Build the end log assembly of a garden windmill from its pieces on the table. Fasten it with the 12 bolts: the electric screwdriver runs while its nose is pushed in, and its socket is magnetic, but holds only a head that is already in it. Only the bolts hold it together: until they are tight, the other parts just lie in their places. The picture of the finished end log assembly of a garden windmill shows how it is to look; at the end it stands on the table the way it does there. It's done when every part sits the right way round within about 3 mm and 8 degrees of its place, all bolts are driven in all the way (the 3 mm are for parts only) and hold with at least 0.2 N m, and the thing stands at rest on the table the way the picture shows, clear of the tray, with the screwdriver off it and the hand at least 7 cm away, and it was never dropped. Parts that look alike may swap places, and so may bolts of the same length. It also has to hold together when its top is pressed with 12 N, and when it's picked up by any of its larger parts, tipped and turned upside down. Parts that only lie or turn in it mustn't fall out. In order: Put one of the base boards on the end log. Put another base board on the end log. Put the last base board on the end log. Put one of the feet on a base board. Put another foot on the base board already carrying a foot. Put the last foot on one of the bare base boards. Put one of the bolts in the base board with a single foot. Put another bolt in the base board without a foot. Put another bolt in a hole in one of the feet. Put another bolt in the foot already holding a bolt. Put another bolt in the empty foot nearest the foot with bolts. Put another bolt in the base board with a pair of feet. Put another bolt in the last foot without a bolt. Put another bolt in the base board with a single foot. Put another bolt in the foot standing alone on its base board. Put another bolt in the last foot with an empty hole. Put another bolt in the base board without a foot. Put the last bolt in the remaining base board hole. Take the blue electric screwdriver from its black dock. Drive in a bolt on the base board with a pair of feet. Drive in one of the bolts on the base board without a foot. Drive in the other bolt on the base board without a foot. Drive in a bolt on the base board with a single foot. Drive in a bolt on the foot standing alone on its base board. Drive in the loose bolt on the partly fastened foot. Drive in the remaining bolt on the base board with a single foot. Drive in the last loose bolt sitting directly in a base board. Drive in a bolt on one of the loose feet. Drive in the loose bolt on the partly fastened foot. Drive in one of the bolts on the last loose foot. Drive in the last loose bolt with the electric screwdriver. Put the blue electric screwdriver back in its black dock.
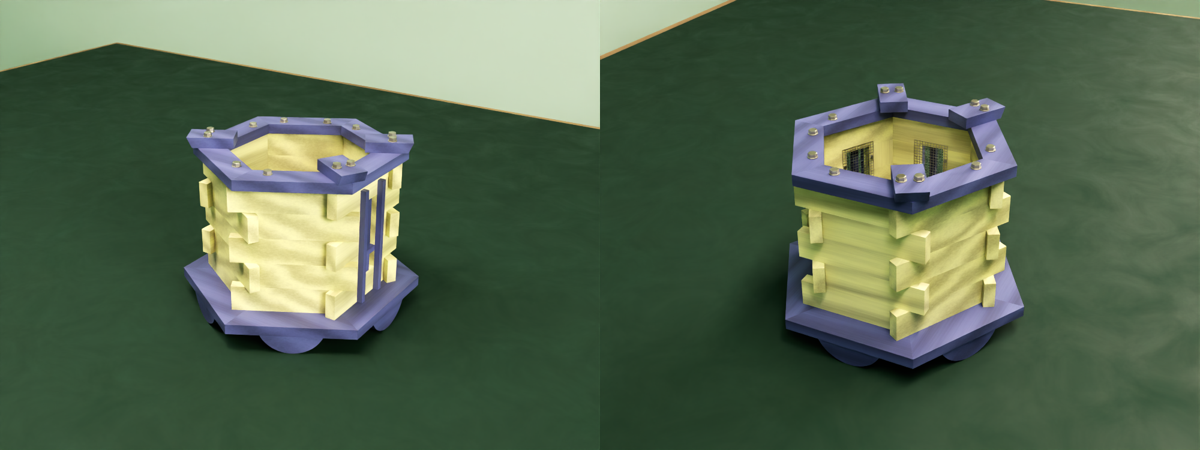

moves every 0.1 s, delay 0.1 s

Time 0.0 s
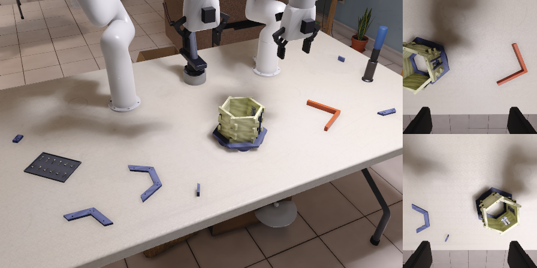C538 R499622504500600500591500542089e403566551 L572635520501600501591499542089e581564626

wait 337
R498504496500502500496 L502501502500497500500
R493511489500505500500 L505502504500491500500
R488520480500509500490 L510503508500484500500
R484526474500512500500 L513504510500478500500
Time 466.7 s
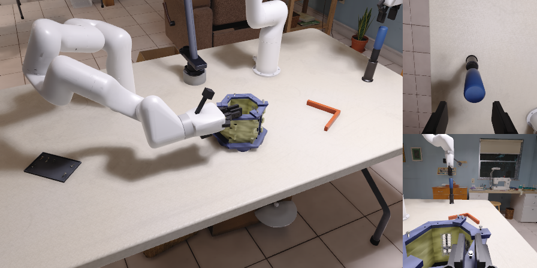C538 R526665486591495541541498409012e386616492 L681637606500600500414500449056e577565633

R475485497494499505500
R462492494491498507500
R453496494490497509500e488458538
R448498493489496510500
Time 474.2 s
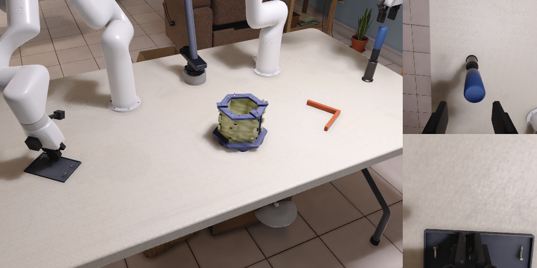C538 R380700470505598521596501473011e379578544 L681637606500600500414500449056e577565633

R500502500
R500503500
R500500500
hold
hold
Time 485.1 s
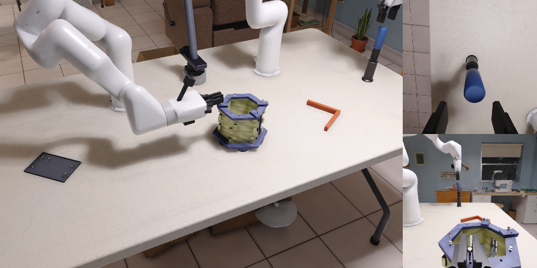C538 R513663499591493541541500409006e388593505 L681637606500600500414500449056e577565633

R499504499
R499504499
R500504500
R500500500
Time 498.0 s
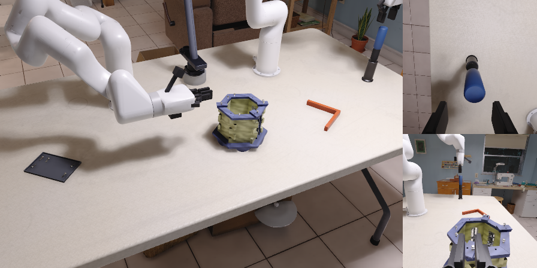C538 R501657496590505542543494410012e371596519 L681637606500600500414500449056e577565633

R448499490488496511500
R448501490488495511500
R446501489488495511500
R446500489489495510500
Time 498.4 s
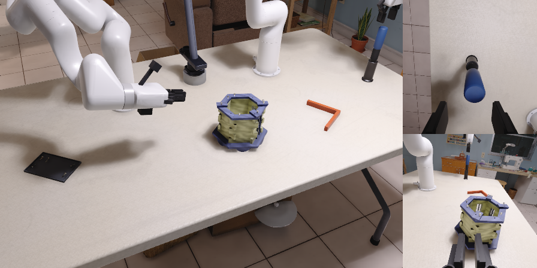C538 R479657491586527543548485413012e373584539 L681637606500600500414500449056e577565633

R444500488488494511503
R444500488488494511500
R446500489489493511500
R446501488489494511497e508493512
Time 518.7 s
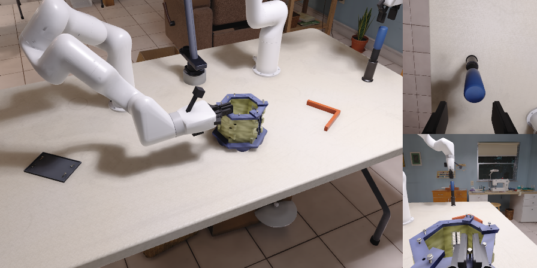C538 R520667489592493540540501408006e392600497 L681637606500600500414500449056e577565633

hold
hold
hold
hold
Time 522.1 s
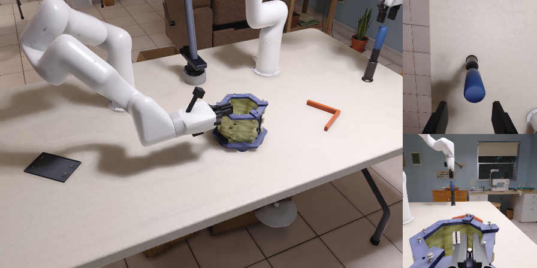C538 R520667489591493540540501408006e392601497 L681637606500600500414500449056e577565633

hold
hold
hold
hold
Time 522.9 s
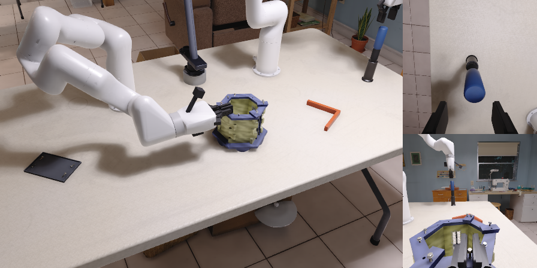C538 R520667489592493540540501408006e385608496 L681637606500600500414500449056e577565632

hold
hold
hold
hold
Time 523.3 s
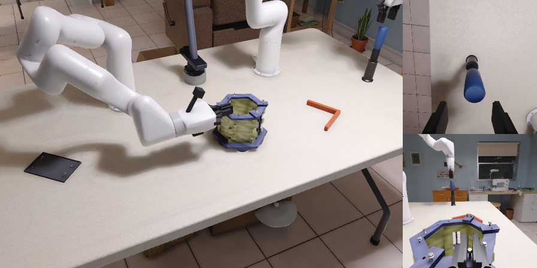C538 R520667489592493540540501408006e385608496 L681637606500600500414500449056e577565633

hold
hold
R500500500500500500514
R500500500500500500506
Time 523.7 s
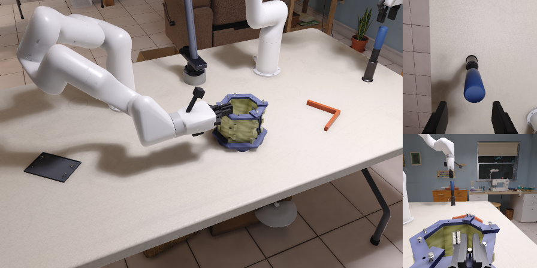C538 R520667489592493540540501408006e385608496 L681637606500600500414500449056e577565633

hold
hold
hold
hold
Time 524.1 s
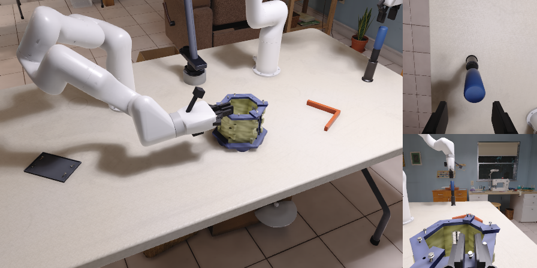C538 R520667489591493540540501408012e385608496 L681637606500600500414500449056e577565633

hold
hold
hold
hold
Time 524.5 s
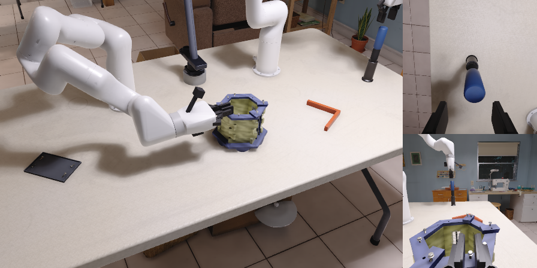C538 R520667489591493540540501408012e385608496 L681637606500600500414500449056e577565633

hold
hold
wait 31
R499494500
R499483500
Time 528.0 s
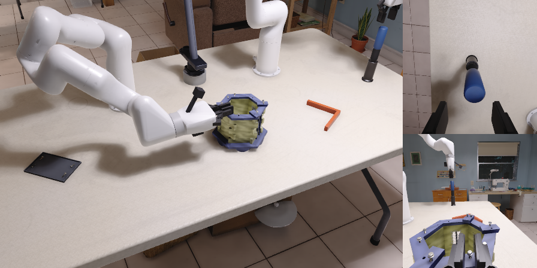C538 R520667489592493540540501408012e385608496 L681637606500600500414500449056e577565633

R492480498503501504500
R481488496507502510500
R468499491511504517500
R460506491514504521500e503454541
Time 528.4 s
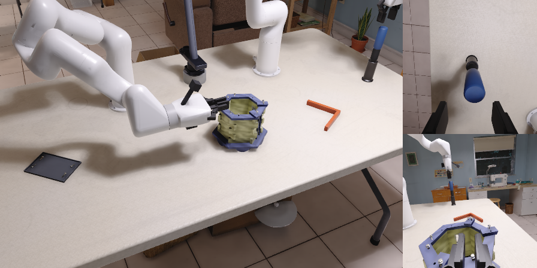C538 R514661488593499537537511408012e383601502 L681637606500600500414500449056e577565632

R457511491516504522500
R455512491517505523500
R456511493516506522500
R455511493516507522500e529466538
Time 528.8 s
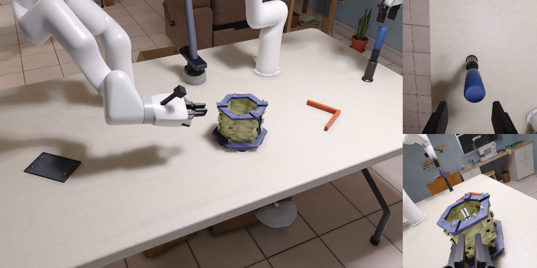C538 R497665484592521533522541411012e385583520 L681637606500600500414500449056e577565633

R454512491516508522500
R456511491515509522500
R454512490515512522503
R455511491514513521500
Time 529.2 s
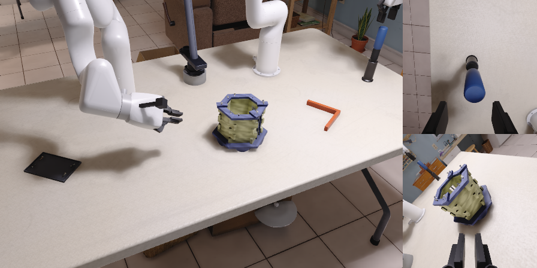C538 R478670480586544527493562422012e398570535 L681637606500600500414500449056e577565633

R453512491514514520500e533490517
R454512491514514520500
R453512490513516520496
R454511489511517520500
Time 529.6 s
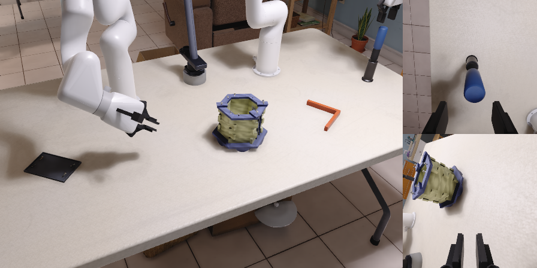C538 R459675476575563521459569441015e411565542 L681637606500600500414500449056e577565633

R454511488510518519500
R455510488509519518500
R454510488508520519500
R453510489507521518500
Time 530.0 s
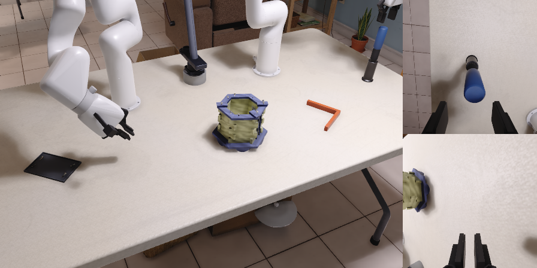C538 R439680472561578513429561466011e409565546 L681637606500600500414500449056e577565633

R453510490507522518500
R451510491506523517500
R453510491504523516500
R451511490503524516500
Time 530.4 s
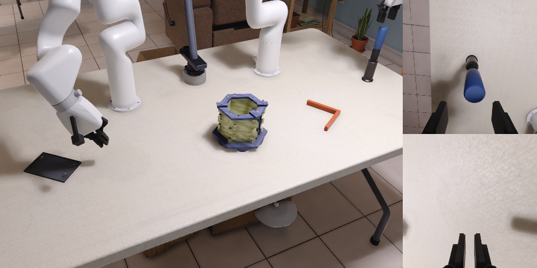C538 R420684468543590504410543497011e410565548 L681637606500600500414500449056e577565633

R453511490502524515500
R453510490501524515500
R460509492501520513500
R470507493501515511500
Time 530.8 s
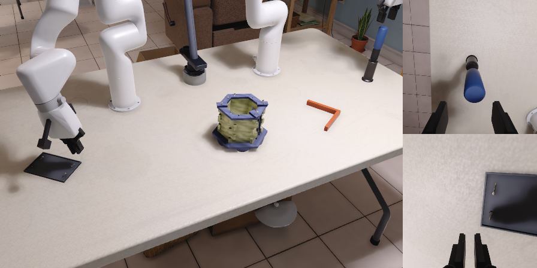C538 R400688464523597496407524530011e414565546 L681637606500600500414500449056e577565633

R480505495500510507500
hold
R498501499500501501500
hold
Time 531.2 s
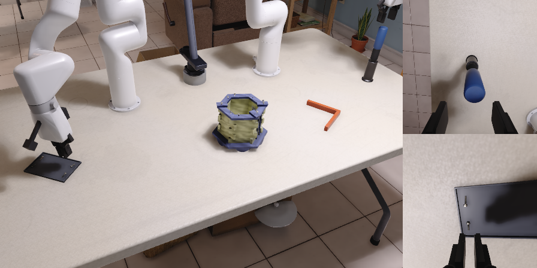C538 R393690462515599494410516541011e417565542 L681637606500600500414500449056e577565632

hold
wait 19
R500501500
R501507497
R502514493499500501500
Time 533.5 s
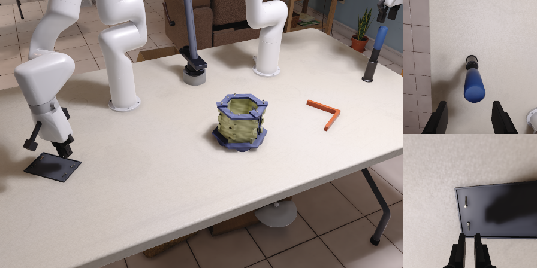C538 R393690462514599494410516541011e417565541 L681637606500600500414500449056e577565633

R503517492499500501500
R500516493
R500513496
R500510498
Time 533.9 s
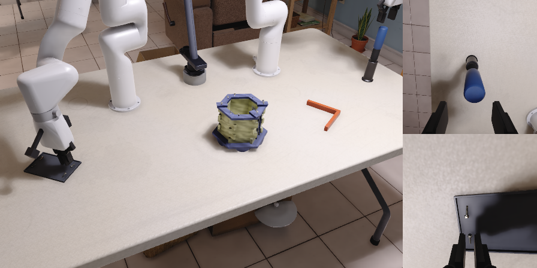C538 R394696459514599493410515541011e426567531 L681637606500600500414500449056e577565632

R499506499
hold
hold
hold
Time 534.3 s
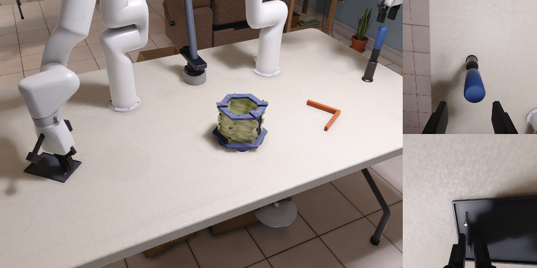C538 R394699459514599493410515541011e428569527 L681637606500600500414500449056e577565633

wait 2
R501501500
R501503500
R501504501
R500503501
R500503500
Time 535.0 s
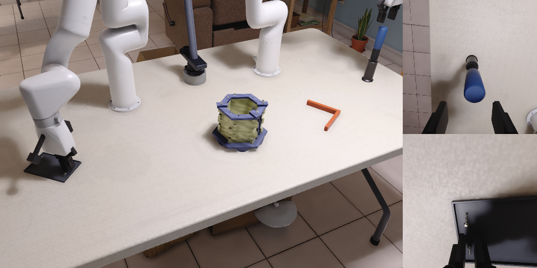C538 R394700459514599493410515541011e428569527 L681637606500600500414500449056e577565632

R500503500
R500503499
R499503499
hold
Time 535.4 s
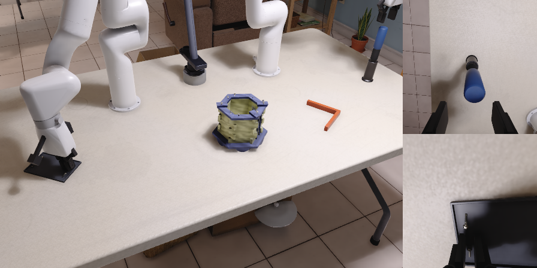C538 R394701459514599493410515541011e429570525 L681637606500600500414500449056e577565633

R500500500
hold
hold
hold
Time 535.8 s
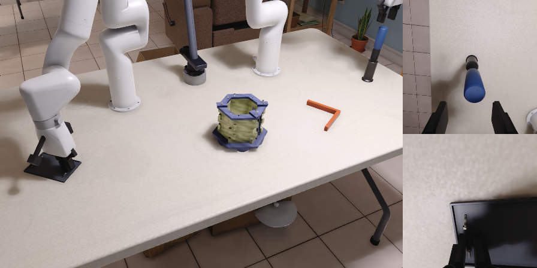C538 R394701459514599493410515541011e429570525 L681637606500600500414500449056e577565633

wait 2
R499500501500503500500
R497500502500510500500
R495500503500515500500
R494500504500517500500
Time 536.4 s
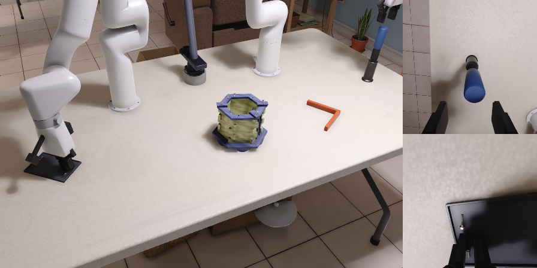C538 R393701459513599492414515549011e429569526 L681637606500600500414500449056e577565633

R496500503501514502500
R499500501503508505500
R501500499505502507500
R500500499507500508500
